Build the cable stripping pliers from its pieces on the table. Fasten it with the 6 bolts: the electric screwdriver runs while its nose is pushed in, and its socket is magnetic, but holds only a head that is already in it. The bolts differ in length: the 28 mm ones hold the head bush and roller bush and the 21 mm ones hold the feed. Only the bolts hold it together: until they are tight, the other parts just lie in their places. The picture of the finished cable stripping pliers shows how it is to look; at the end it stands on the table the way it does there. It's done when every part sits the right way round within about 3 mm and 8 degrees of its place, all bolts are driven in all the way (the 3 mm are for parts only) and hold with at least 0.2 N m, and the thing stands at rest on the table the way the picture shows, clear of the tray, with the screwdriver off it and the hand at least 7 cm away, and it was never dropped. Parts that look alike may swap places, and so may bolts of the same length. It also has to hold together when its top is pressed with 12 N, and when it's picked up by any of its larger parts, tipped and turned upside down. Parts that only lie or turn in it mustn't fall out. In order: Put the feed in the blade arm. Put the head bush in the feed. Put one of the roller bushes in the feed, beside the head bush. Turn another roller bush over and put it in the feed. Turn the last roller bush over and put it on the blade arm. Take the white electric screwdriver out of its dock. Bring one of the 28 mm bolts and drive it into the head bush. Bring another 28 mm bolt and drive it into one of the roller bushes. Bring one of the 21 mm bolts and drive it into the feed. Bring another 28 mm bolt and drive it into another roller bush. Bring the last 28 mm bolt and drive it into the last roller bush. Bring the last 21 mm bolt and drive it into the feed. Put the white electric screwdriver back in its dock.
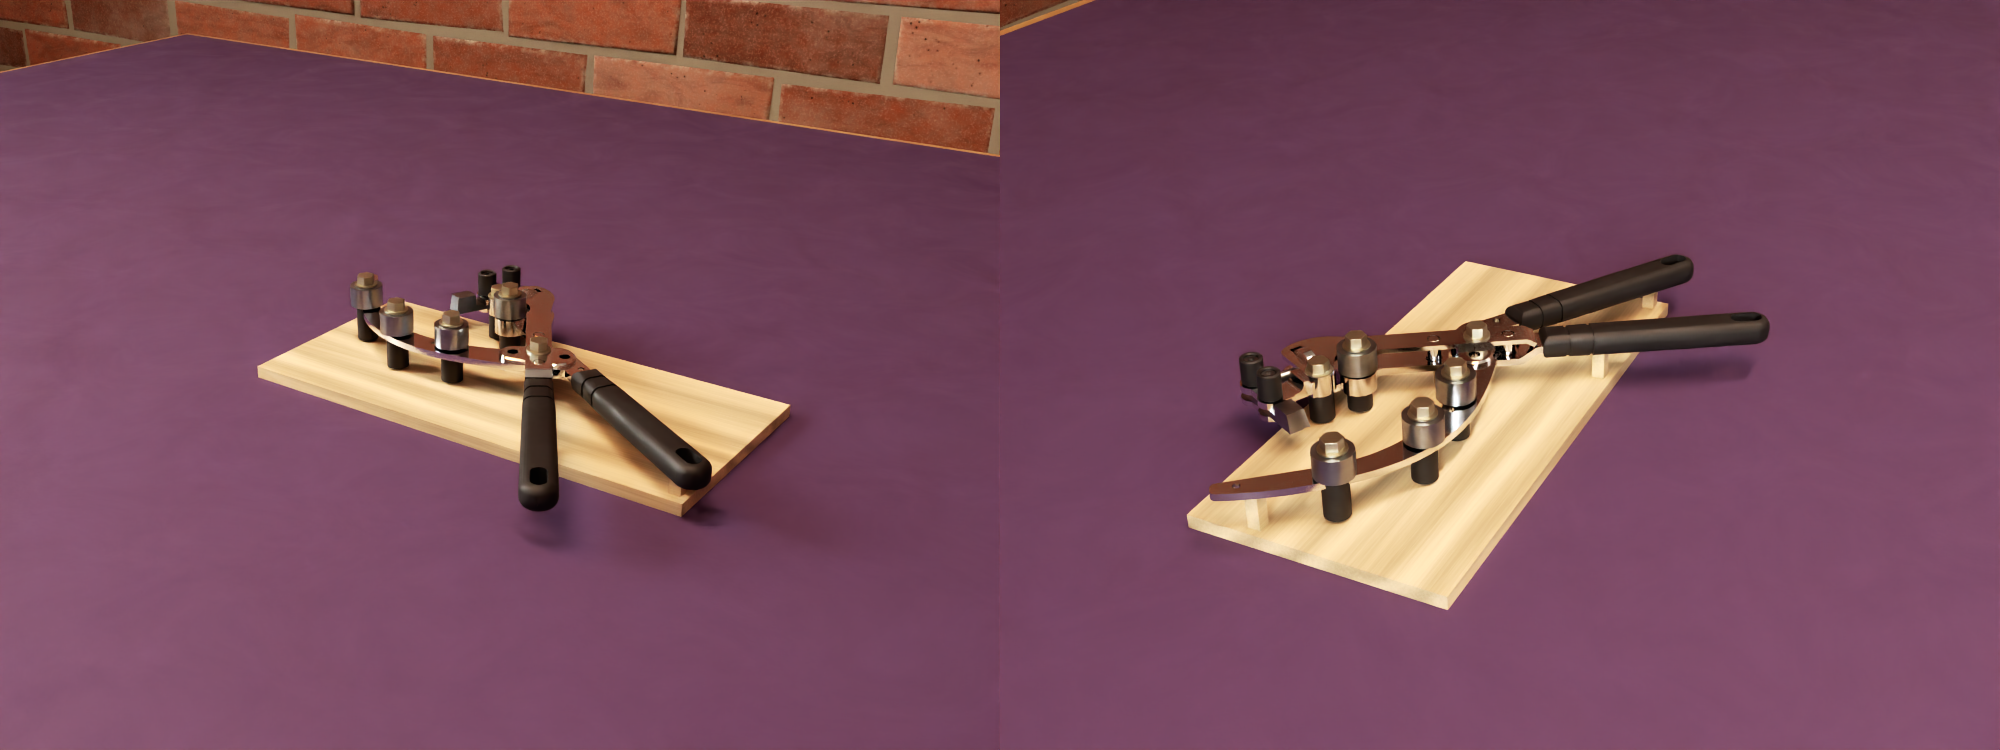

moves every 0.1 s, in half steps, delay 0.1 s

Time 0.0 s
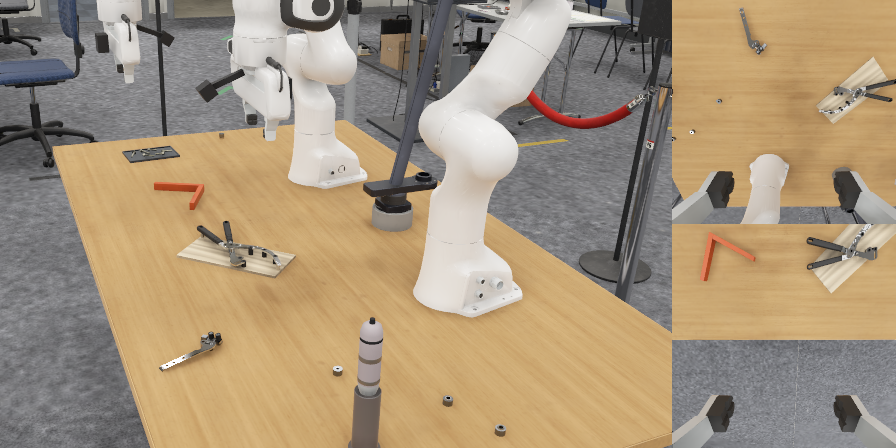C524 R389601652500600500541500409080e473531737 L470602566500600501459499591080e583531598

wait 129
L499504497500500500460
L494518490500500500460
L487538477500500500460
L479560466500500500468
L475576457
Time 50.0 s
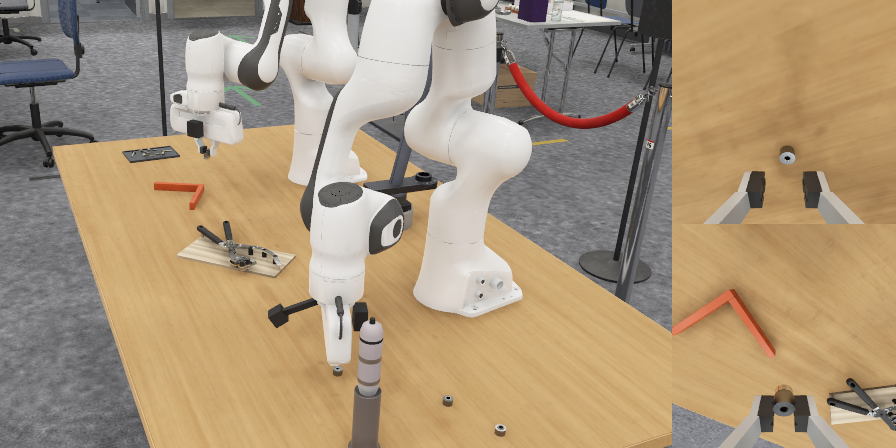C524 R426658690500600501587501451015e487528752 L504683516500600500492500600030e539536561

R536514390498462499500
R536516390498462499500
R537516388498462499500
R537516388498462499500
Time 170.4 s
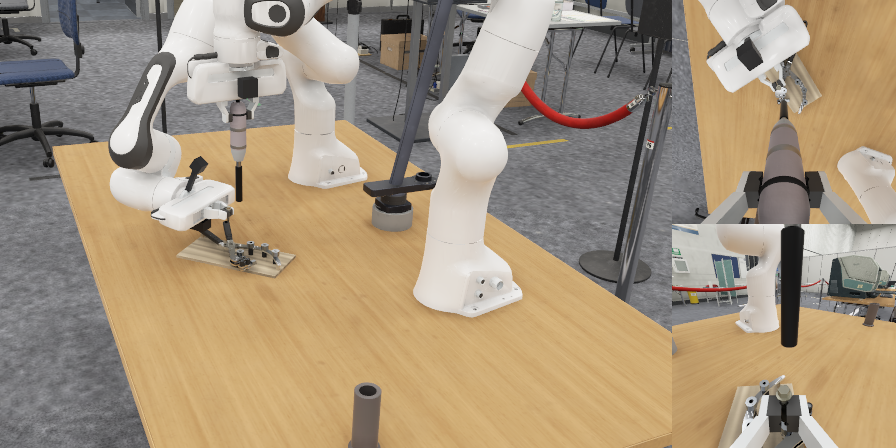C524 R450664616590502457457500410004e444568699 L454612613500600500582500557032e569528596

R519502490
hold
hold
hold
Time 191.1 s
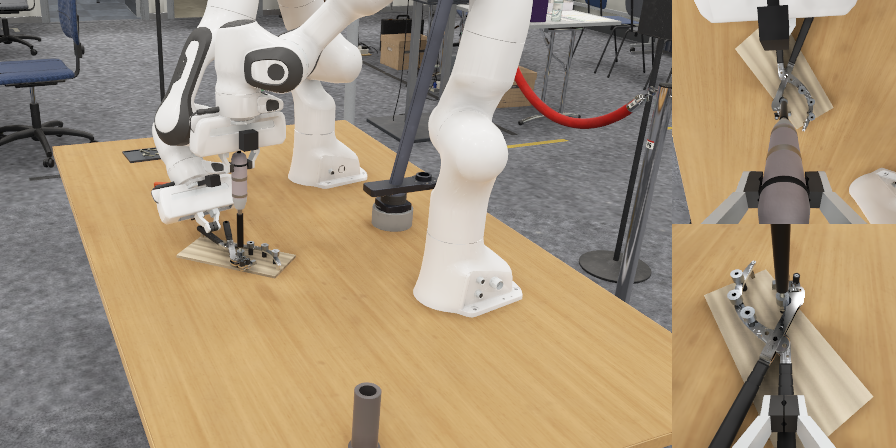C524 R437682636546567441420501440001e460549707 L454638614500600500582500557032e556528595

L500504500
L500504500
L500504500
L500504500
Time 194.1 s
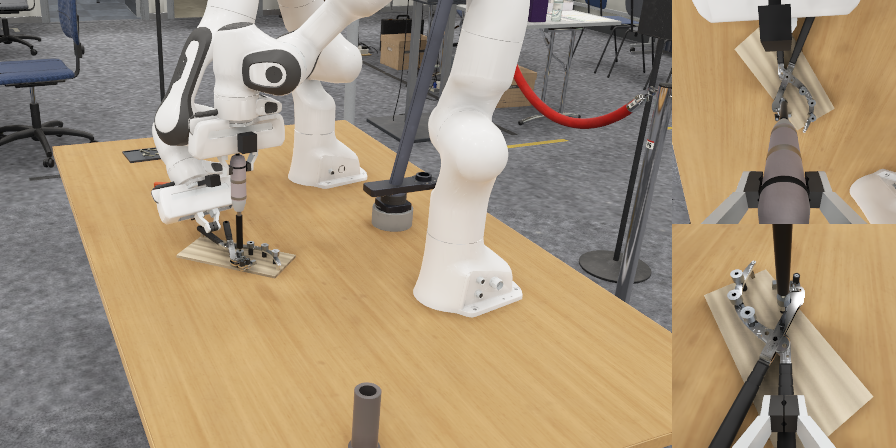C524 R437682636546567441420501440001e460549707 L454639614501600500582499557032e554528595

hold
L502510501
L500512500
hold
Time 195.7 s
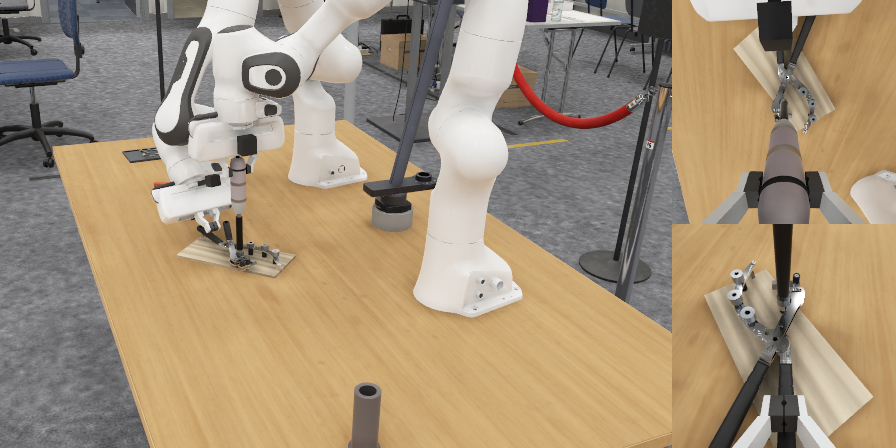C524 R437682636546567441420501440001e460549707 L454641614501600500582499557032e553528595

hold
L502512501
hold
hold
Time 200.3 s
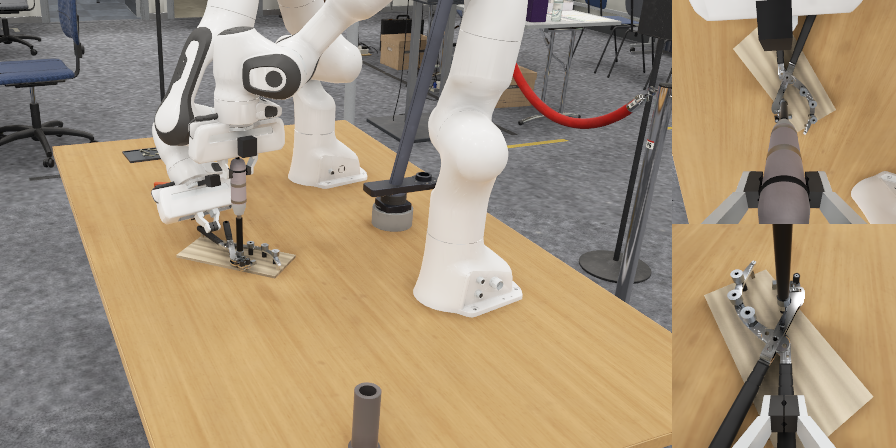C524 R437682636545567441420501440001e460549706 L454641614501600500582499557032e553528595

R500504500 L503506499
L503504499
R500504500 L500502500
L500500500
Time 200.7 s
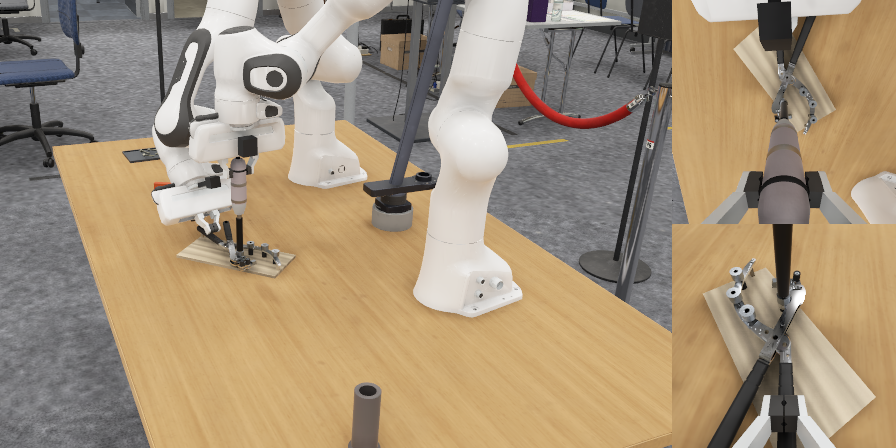C524 R437683636546567441420501440001e460549706 L454641614500600501582500557032e553528595

R500504500 L500500500
L503498499
R500506500 L502494501
L500486500
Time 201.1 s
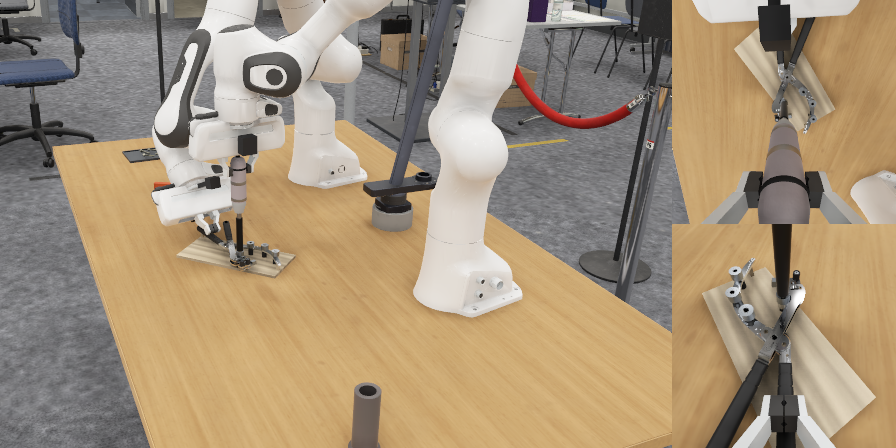C524 R437684636546567441420501440001e460550706 L454640614500600501582500557032e554528595

R501508503 L500472500
L498458499
L497442501
R502508501 L500424500
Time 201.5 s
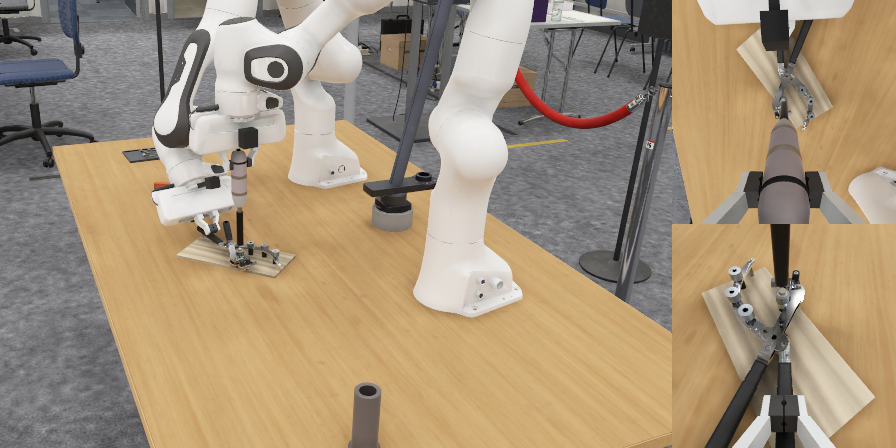C524 R436684636545566441420501440001e460550706 L454636614500600500582500557032e557528595

R502492501 L500410500
R502466501 L500410500
R500440504 L499426502
R498434517504502500500 L499448502
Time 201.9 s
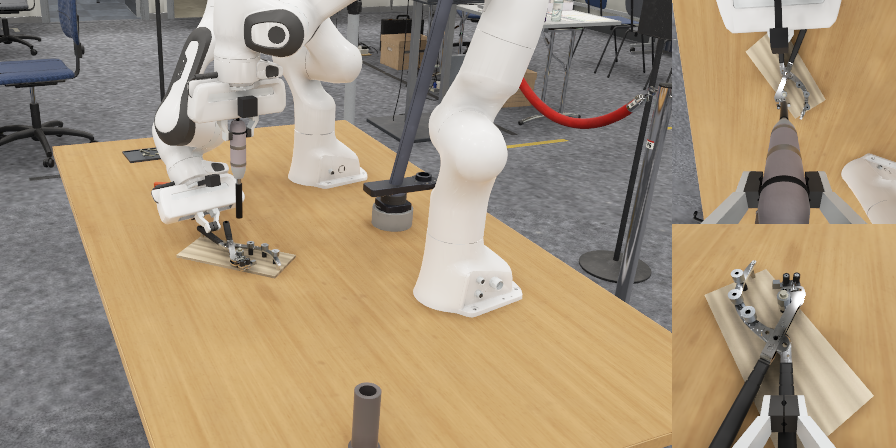C524 R437681636545567441420501440001e461548708 L454619614500600500582500557032e566528596

R496442541510508498512 L500470500
R497452569515512497500 L500482500
R492460591518516496500 L500490500
R489464603521518495500
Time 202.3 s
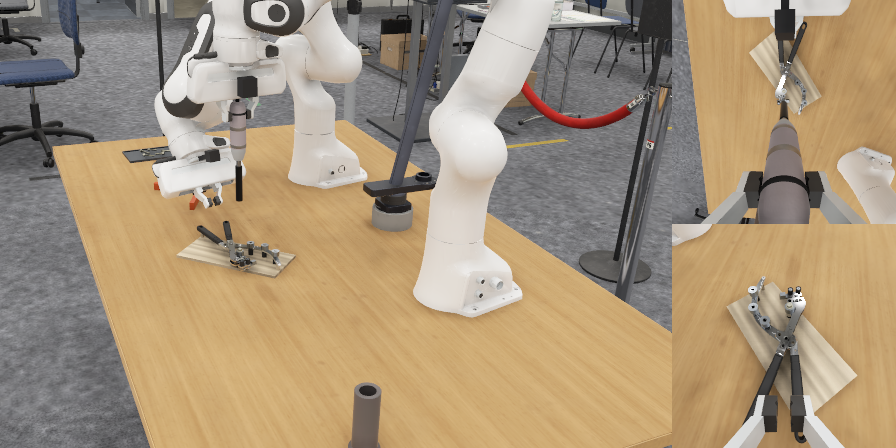C524 R436669644543570443417505444013e467539719 L454611614500600500582500557032e568528596

R483468609523520494500
R476474609525522495500 L500498500
R470478611524524497500
R464480610524524497500
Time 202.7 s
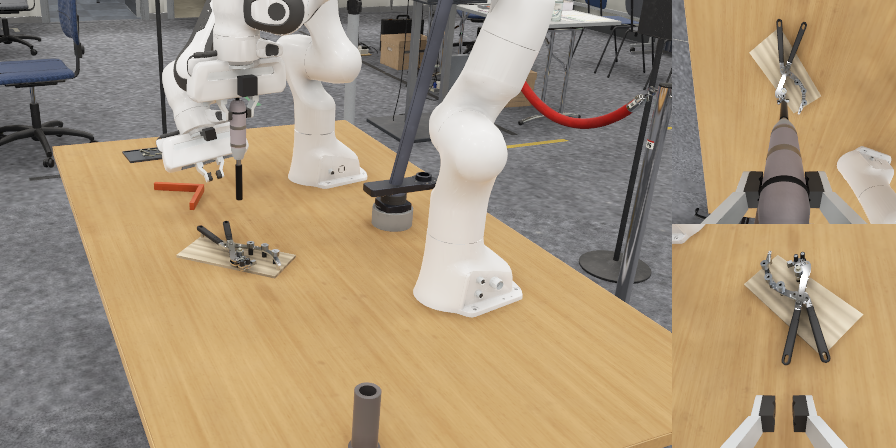C524 R434662666537577448410516459013e473531736 L454611614500600500582500557032e568528596

R460480610524524497500
R458482609524524497500
R456488608523526499500
R453494606522526501500
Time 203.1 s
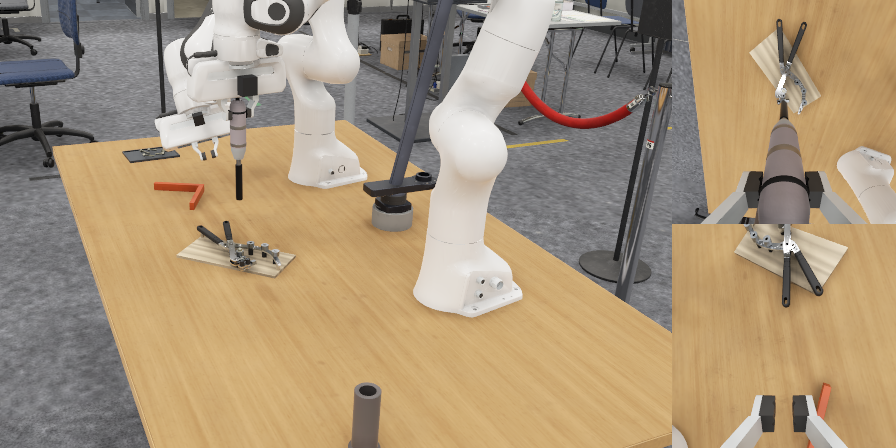C524 R426657689531584455405523479013e480528751 L454611614500600500582500557032e569528596

R449498604521526500500
R448502606520526501500
R448506606520524501500
R448506606517524502500
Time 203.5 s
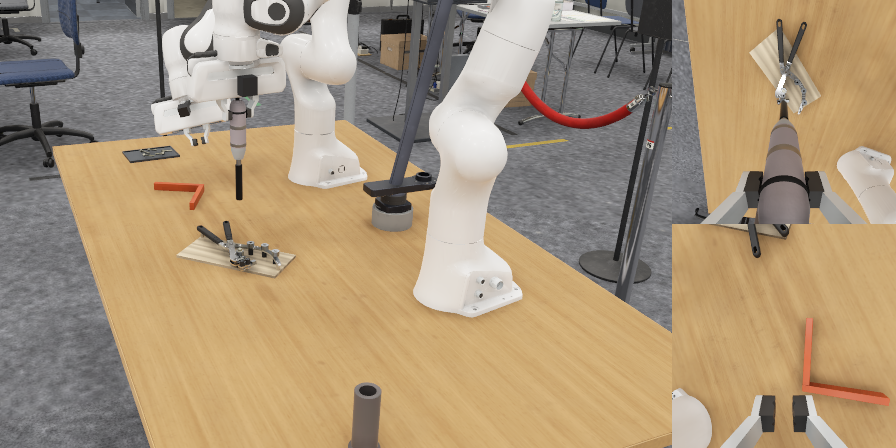C524 R417657711523589462403525501013e484528757 L454611614500600500582500557032e569528596

R448508606517526502500
R452510608519528503500
R455516610519528503500
R459524612516528504500
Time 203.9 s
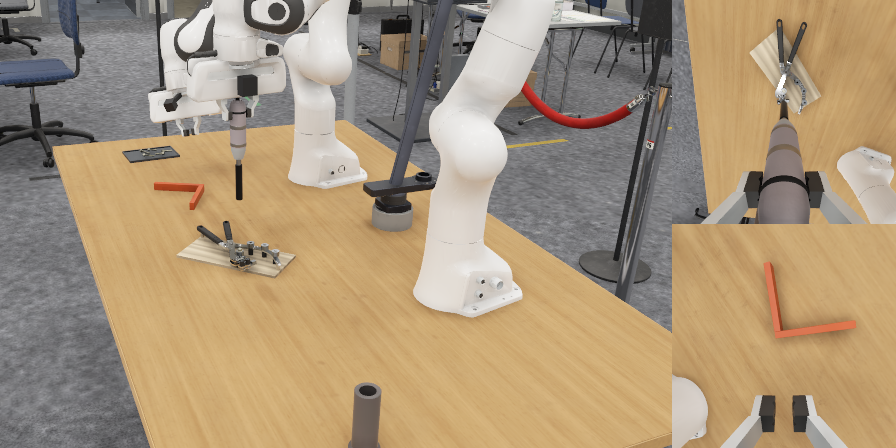C524 R407658733516594469405523522013e483528759 L454611614500600500582500557032e569528596

R463530612516530504500
R468532612518530505500
R466534611517530507500
R462536609515530506500
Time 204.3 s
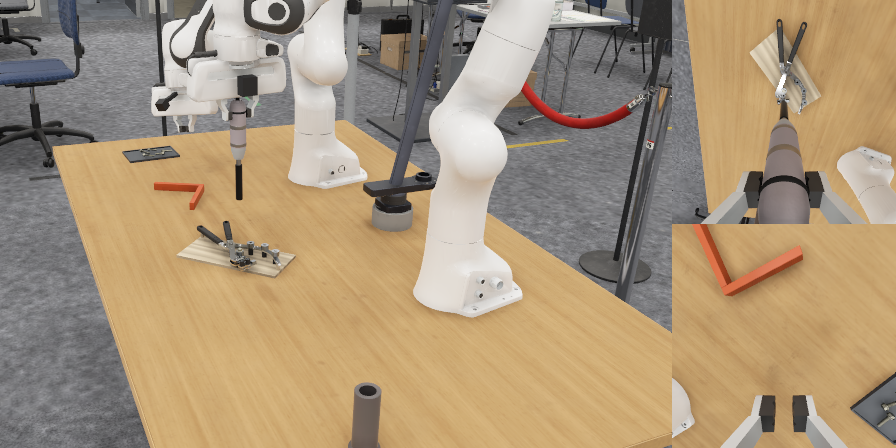C524 R400663756508597477412518543013e476529758 L454611614500600500582500557032e569528596

R455540605514530508500
R447542599514530508500
R444546593512528507500e402538475
R440546588511526508500
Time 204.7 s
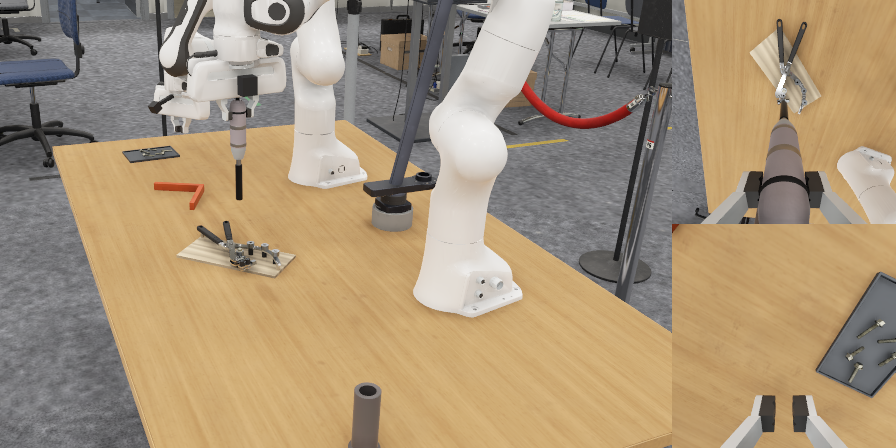C524 R392671778500599485422509562013e460533755 L454611614500600500582500557032e569528596

R444546575510522507500
R455546555508518506500
R471544534504512505500
R486542518
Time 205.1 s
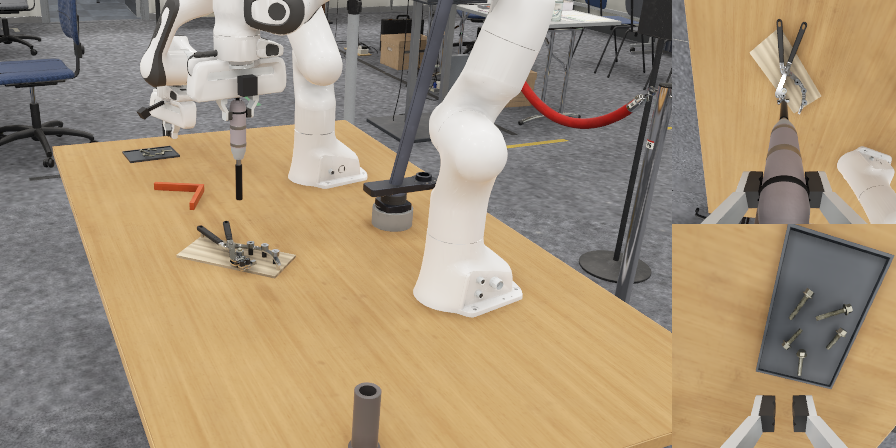C524 R381680793494599492433502574013e443542753 L454611614500600500582500557032e569528596

R495530504
R500516500502500501500
hold
hold
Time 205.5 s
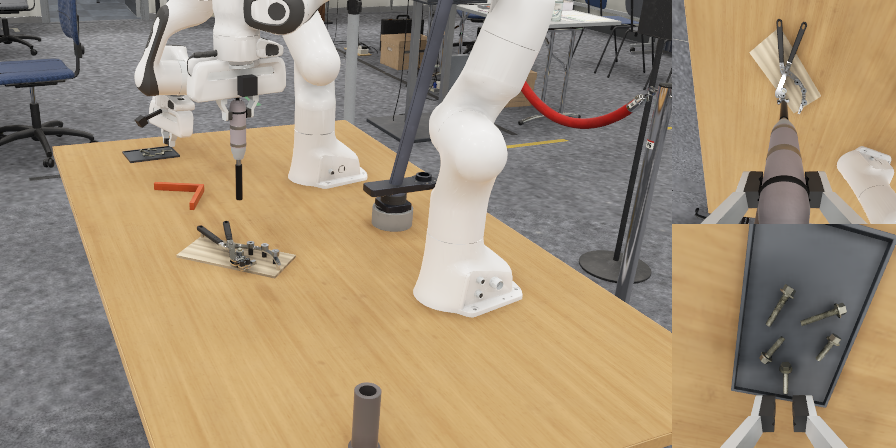C524 R380686795492599493435500576013e437547754 L454611614500600500582500557032e569528596

hold
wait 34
R498502499
R493512496
R490522493
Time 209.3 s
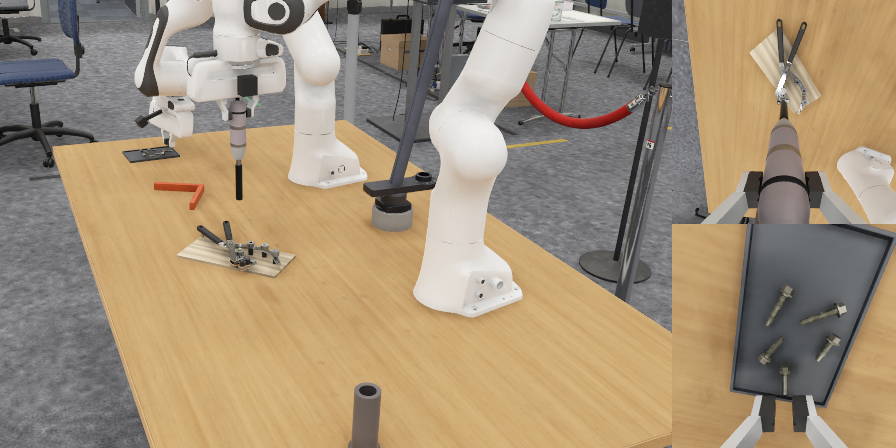C524 R379687795492599493435500576013e436547754 L454611614500600500582500557032e569528596

R494524494
R496518500
R499510502
R500506500
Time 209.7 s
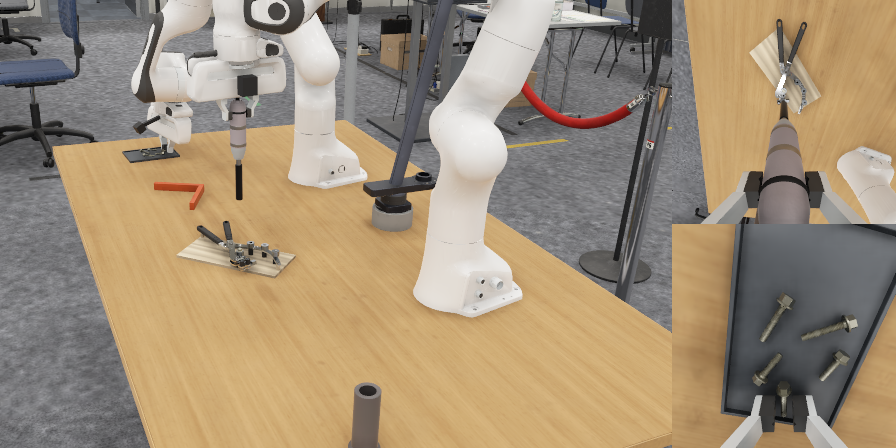C524 R378691794492599493435500576013e433550754 L454611614500600500582500557032e569528596

hold
R500502500500500500487
hold
hold
hold
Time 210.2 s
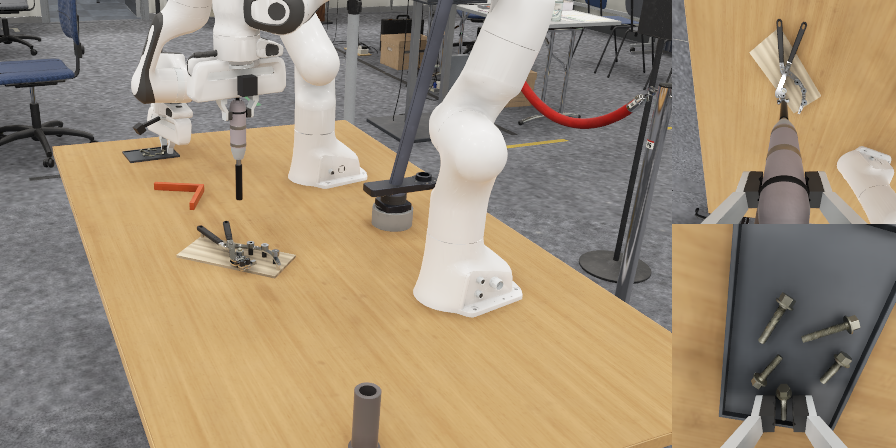C524 R378692794492599493435500576007e432551755 L454611614500600500582500557032e569528596

hold
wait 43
R500494500 L501498503
R500478500 L507498517e503500495
R502458496 L514498530
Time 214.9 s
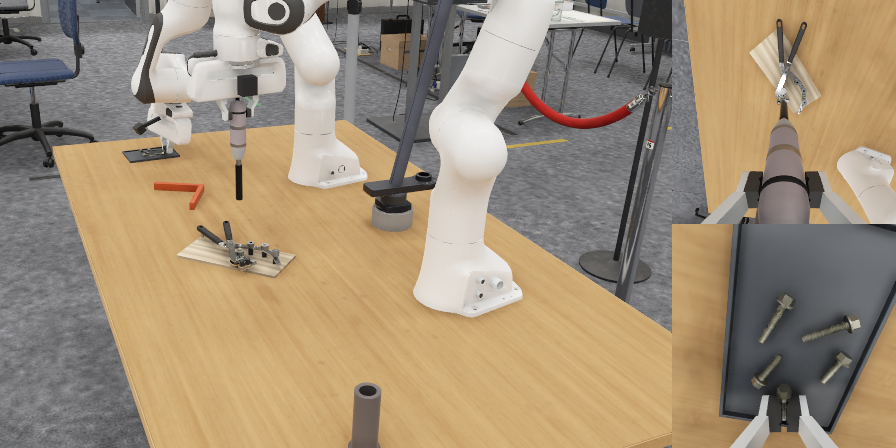C524 R378691794492599493435500576004e433550754 L454611614500600500582500557032e569528596

R508444486496498498500 L519498542
R515440467493492496500 L518500543
R530446443488486493500 L515500535
R540452424482482491500 L510500519
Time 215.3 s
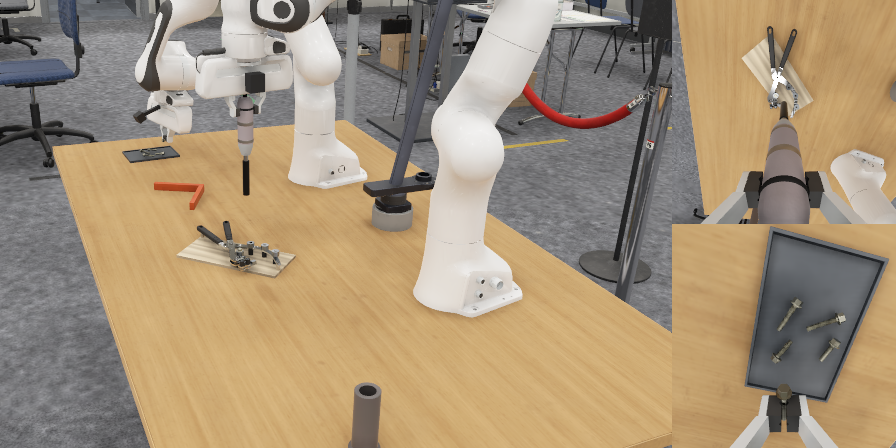C524 R380681791493599491433503575004e442543753 L457611622500600500582500557032e570528596

R545452411478478491500 L506502510
R546452405477476492500 L503504504
R547456403475478491500
R550462402475478491500
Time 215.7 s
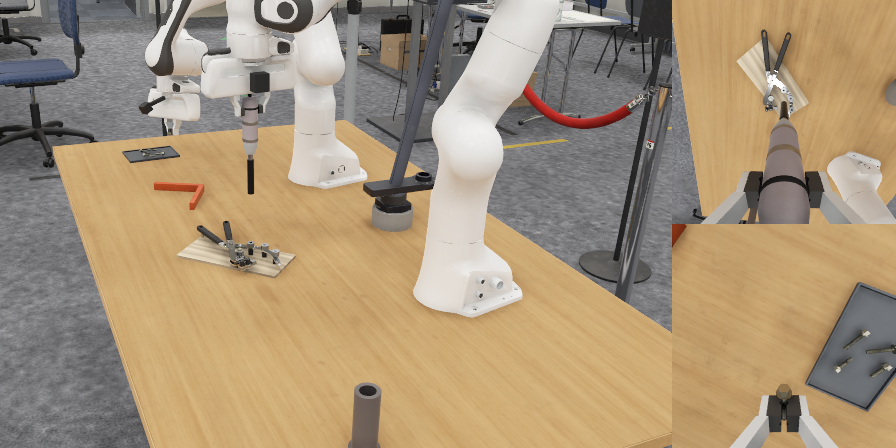C524 R388671773501597477424516563004e457534754 L459612624500600500582500557032e571528596

R551464400472476492500
R550466397472476494500
R549466399471478496500
R549468399472478497500
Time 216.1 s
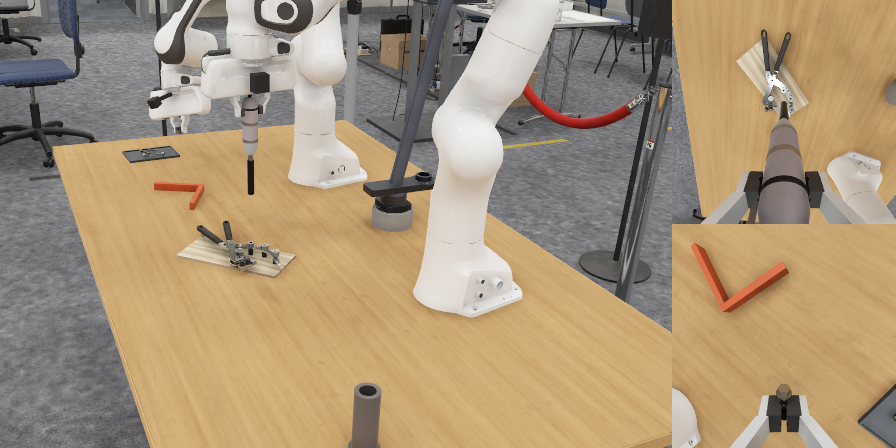C524 R398663752510591460416529545004e471530756 L459612624500600500582500557032e571528596

R549470399470478497500
R550474397470480497500
R550480397469480499500
R553484397469480499500
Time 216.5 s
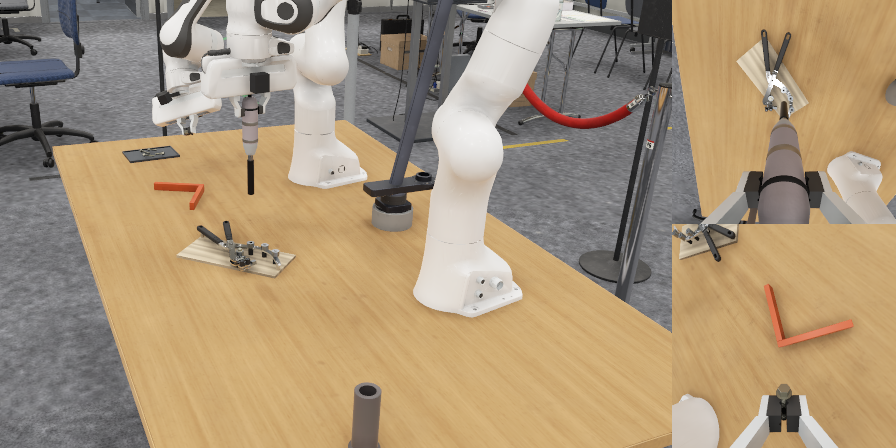C524 R408657731518581445411537525004e479528757 L459612624500600500582500557032e571528596

R553488397466480500500
R553488397467482503500
R553490397467484503500
R551490396467486503500
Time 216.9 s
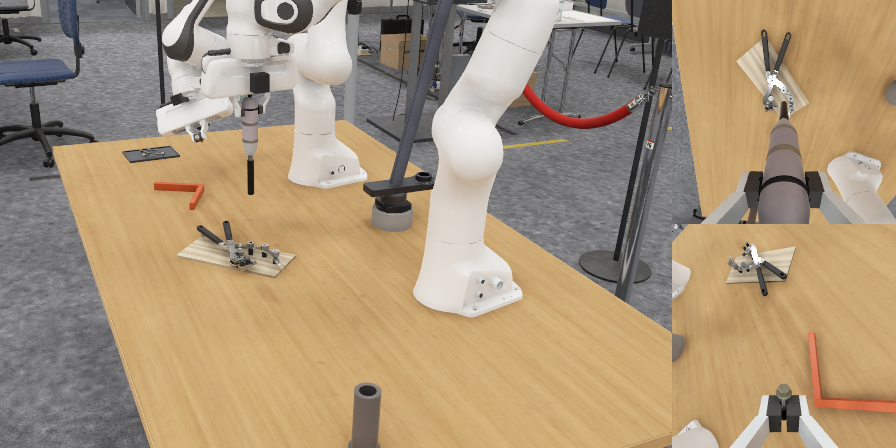C524 R419655709527568432408539503004e480528756 L459612624500600500582500557032e571528596

R551496396464486504500
R551502396464486504500
R551506396466488505500
R549510395465488506500
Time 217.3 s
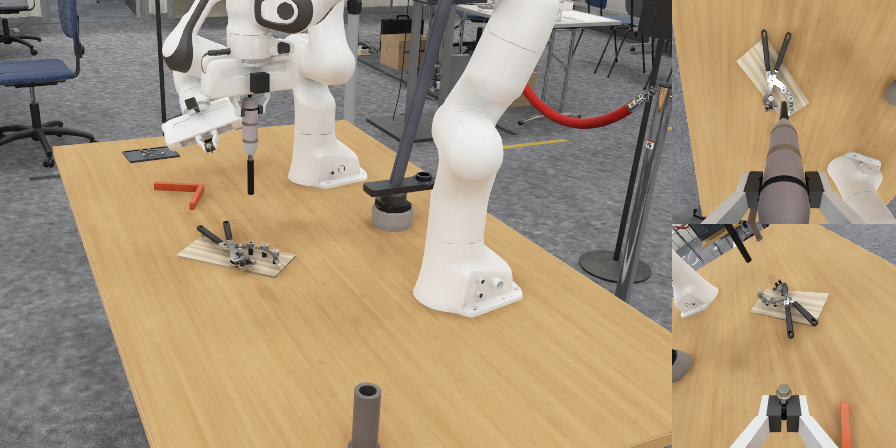C524 R429654688533551421408535484004e476529749 L459612624500600500582500557032e571528596

R549512395465490506500
R550514397465492506500
R549514399465494506500
R551520400464494508500
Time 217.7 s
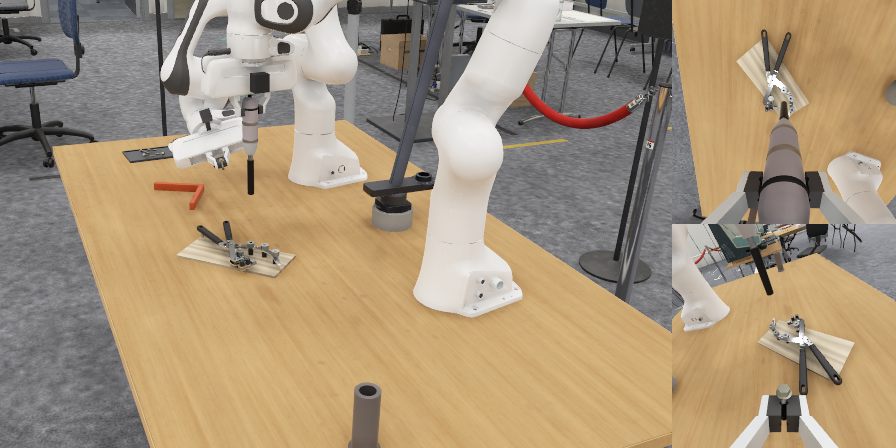C524 R439656666538533414408524469004e467532736 L459612624500600500582500557032e571528596

R550524402464496508500e463546412
R550528402465496506500
R546530405468498505500
R542528412473500504500
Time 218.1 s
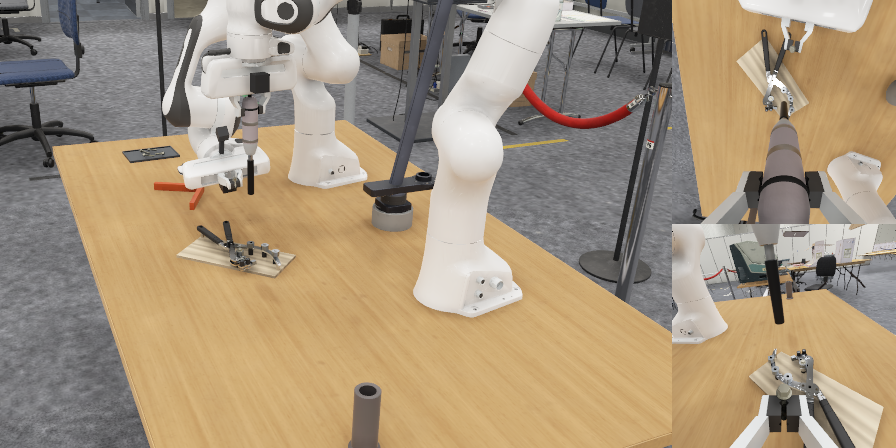C524 R449660645541513410409509460004e460541720 L459612624500600500582500557032e571528596

R537520422482502504500
R531512433490502502500
R525506448
R516504466
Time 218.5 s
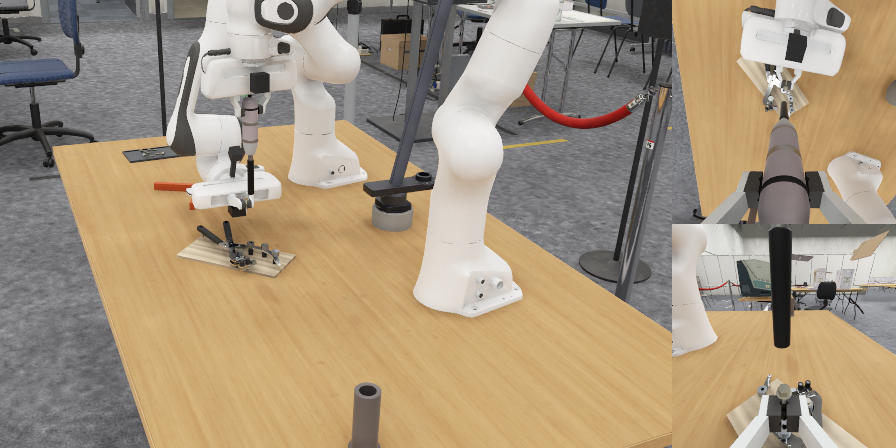C524 R457664628541501409409501459004e456550708 L459612624500600500582500557032e571528596

R505502482
R501502494
hold
hold
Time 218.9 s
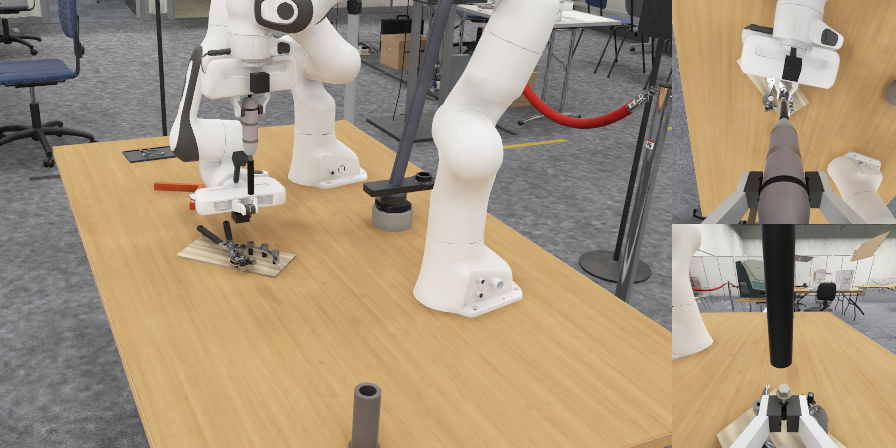C524 R459665624541501409409501459004e457551706 L459612624500600500582500557032e571528596

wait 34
L499502502
L497514501
L496524500
L496524498
L498518499
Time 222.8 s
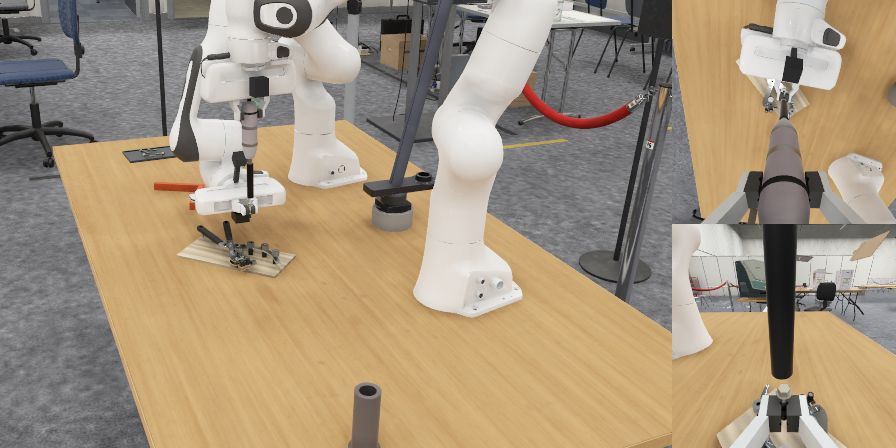C524 R459665624541501409409501459004e457551706 L458615624500600500582500557032e570528596

L500512500
L500510500
L500510500
R501496498 L500512500
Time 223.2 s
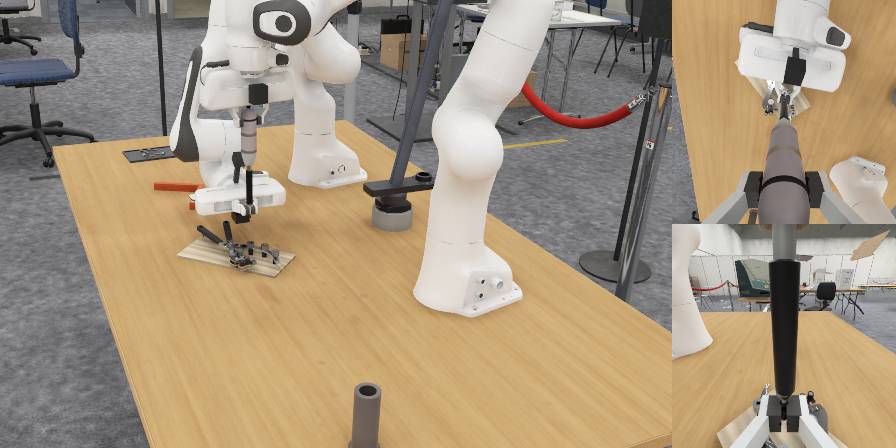C524 R459665624541502409409501459004e457551706 L458618624500600501582500557032e568528596

L502514501
L503514499
L501512498
L501508498
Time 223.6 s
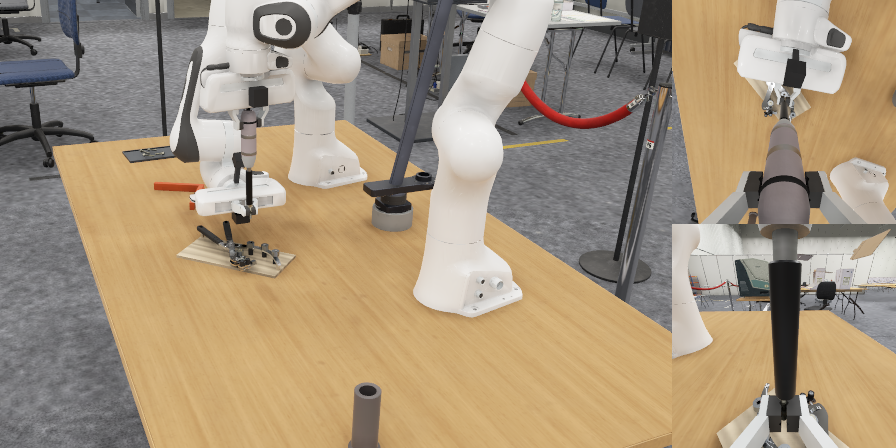C524 R459665624541502409409501459000e457551706 L458619625500600501582500557032e568528596

L500502500
L500498500
hold
hold
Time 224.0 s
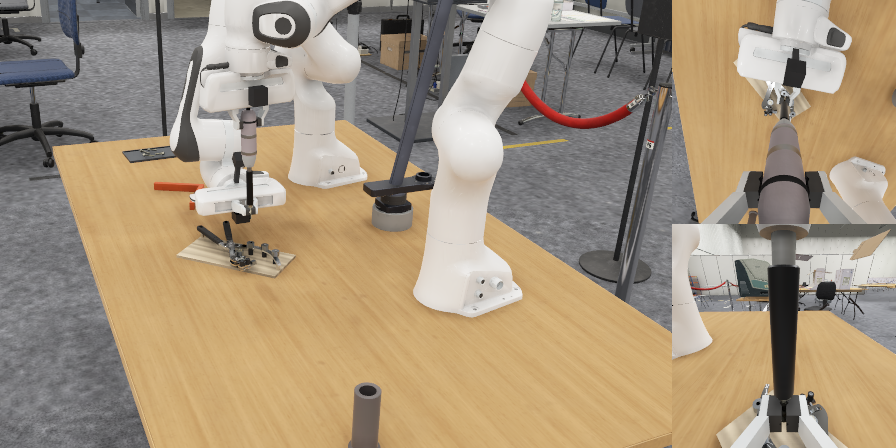C524 R459665624540502409409501460003e457551706 L458618624501600501582499557032e568528596

hold
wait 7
L503504499
L503496499
L503486499
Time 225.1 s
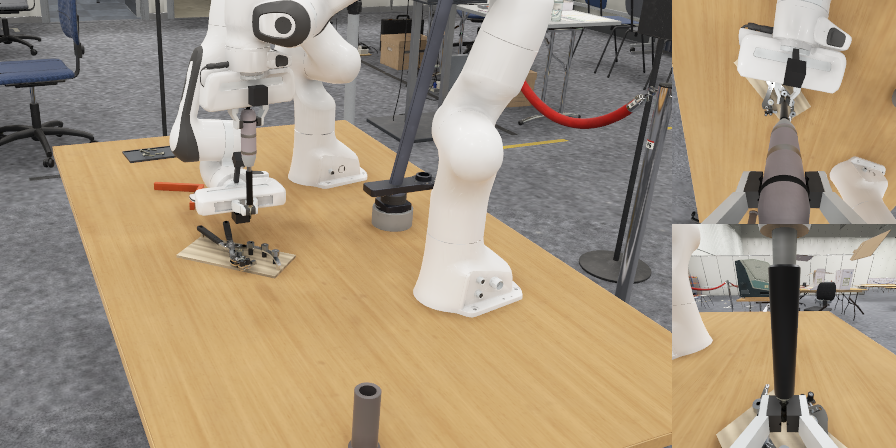C524 R459665624541502409409501459004e457551706 L458618624500600501582499557032e568528596

L500482500
L500480500
L500484500
L500488500
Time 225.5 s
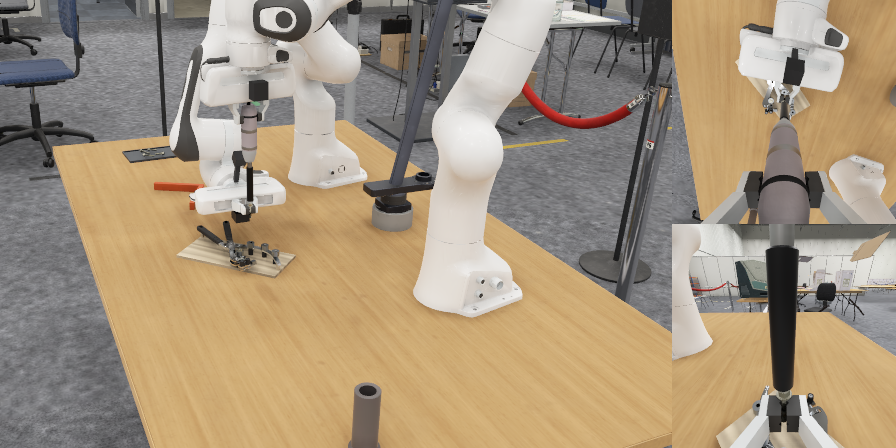C524 R459664623541501409409501459004e457551706 L458615624500600500582500557032e569528596

hold
R500502500
hold
hold
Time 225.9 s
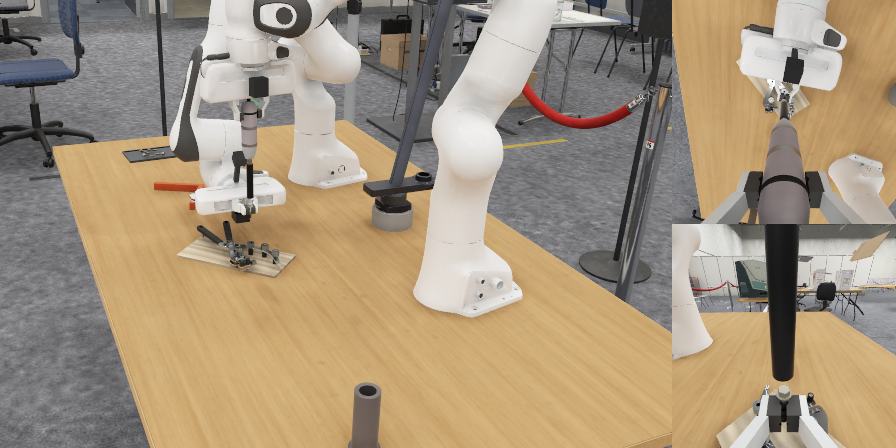C524 R459665624541501409409501459004e457551706 L458614624500600500582500557032e570528596

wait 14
L500500500
L500508500
L501516498
L501518498
L500512500
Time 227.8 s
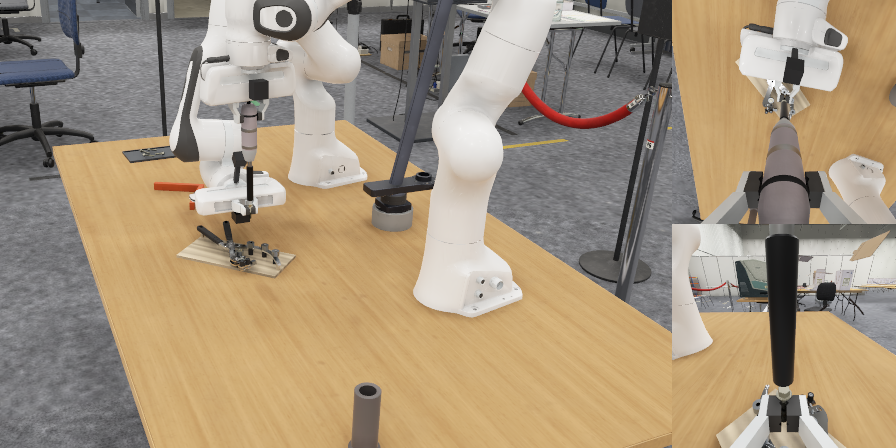C524 R459665624541501409409501459004e457551706 L458616624500600500582500557032e569528596

L500508500
L500506500
R500498500 L500508500
L500510500
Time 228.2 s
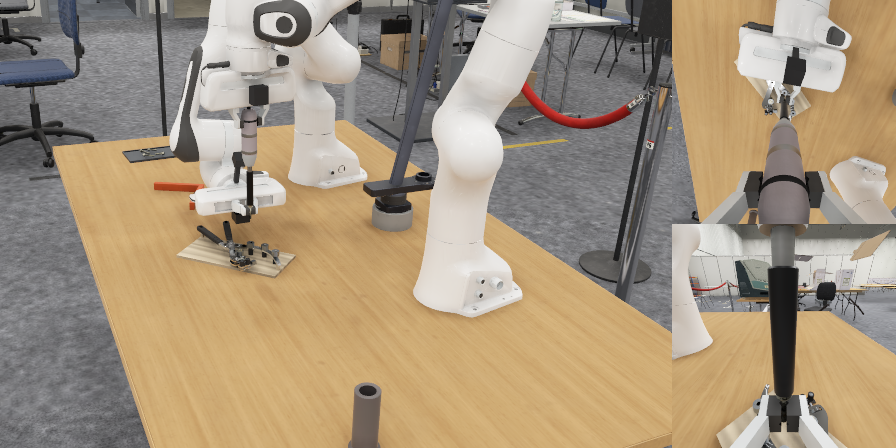C524 R459665624541502409409501459004e457551706 L458618624500600501582500557032e568528596

L500512500
L500512500
hold
L501506498
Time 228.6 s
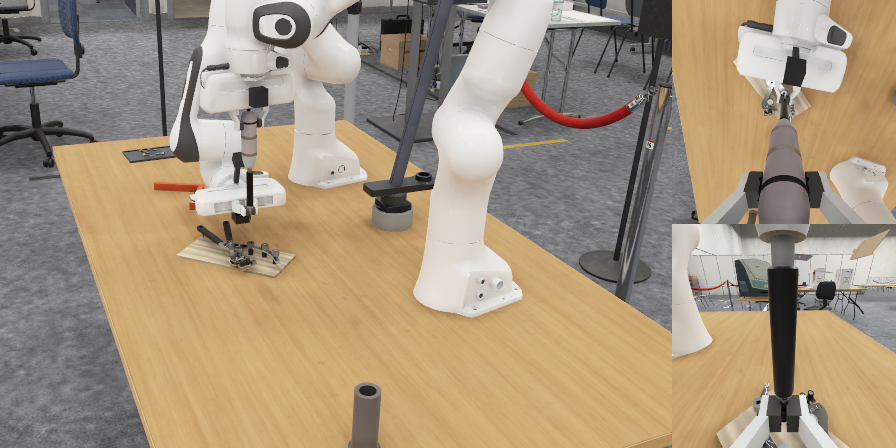C524 R459665624540502409409501460004e457551706 L458619624501600500582499557032e567528596

L501500498
L501496498
hold
hold
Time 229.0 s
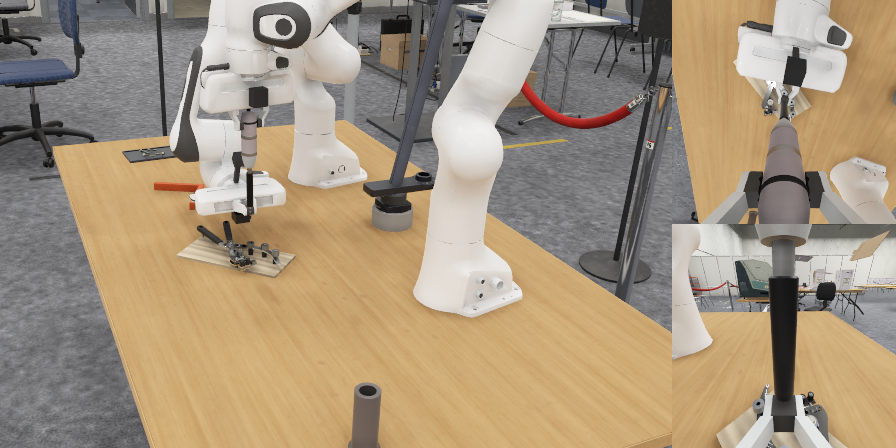C524 R459665624541501409409501459000e457551706 L458619624500600501582499557032e568528596

hold
hold
Le496500491
hold
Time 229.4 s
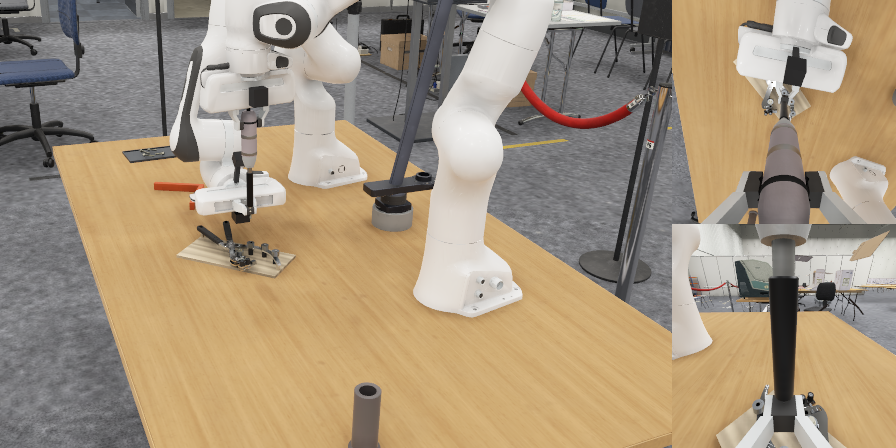C524 R459665624540501409409501460000e457551706 L458619624500600501582499557032e568528596

hold
hold
hold
hold
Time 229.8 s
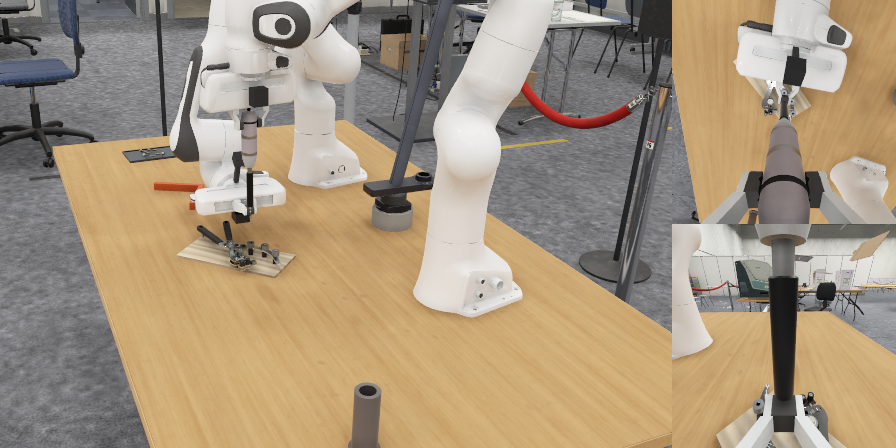C524 R459665624541501409409501459000e457551706 L458619624501600501582499557032e567528595

hold
hold
hold
hold
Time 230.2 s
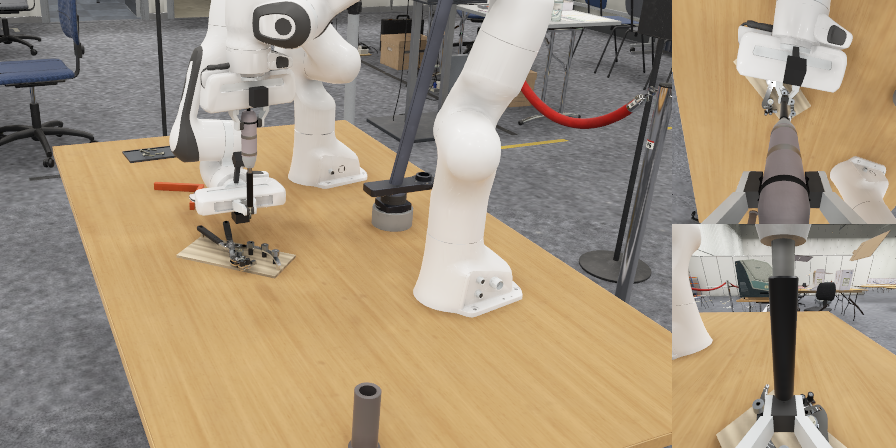C524 R459665624541501409409501459000e457551706 L458619624500600501582499557032e568528595

hold
hold
hold
hold
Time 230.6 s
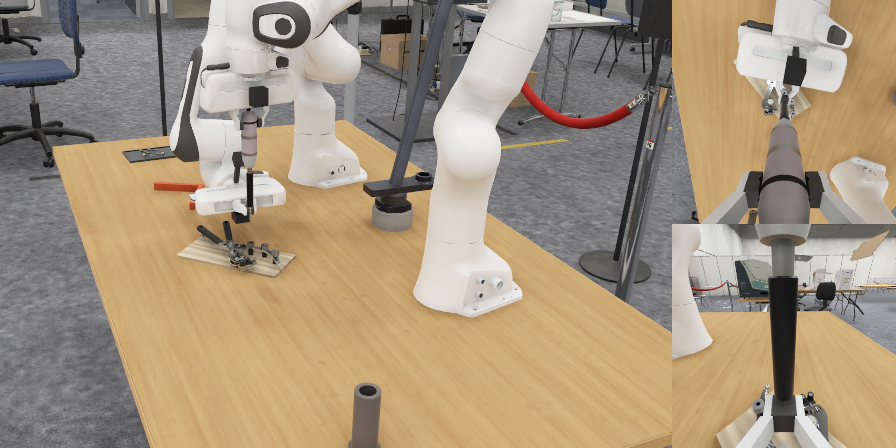C524 R459665624541501409409501459000e457551706 L458619624500600500582500557032e568528595

hold
hold
hold
hold
